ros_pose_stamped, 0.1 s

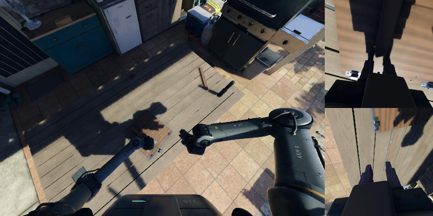R 321 -142 216, 43 6 -90, 53 79 31, 33. L 252 89 25, 0 0 -100, 76 -65 0, 25. Base. Head 0 69. Camera 216 0 943, 36 0 -93, 0 -100 0
right_pose: {position: {x: 0.3205, y: -0.1422, z: 0.2164}, orientation: {x: 0.309, y: 0.925, z: 0.101, w: 0.198}}
right_gripper: {position: 0.0326}
left_pose: {position: {x: 0.2521, y: 0.0894, z: 0.0249}, orientation: {x: -0.907, y: -0.421, z: 0.000, w: 0.001}}
left_gripper: {position: 0.0251}
base: {forward: 0.0000, left: 0.0000, turn_left: 0.000}
head: {pan: 0.001, tilt: 1.200}

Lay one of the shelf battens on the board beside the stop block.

right_pose: {position: {x: 0.3207, y: -0.1430, z: 0.2163}, orientation: {x: 0.309, y: 0.925, z: 0.101, w: 0.198}}
left_pose: {position: {x: 0.2520, y: 0.0893, z: 0.0218}, orientation: {x: -0.907, y: -0.422, z: -0.004, w: 0.002}}
left_gripper: {position: 0.0000}
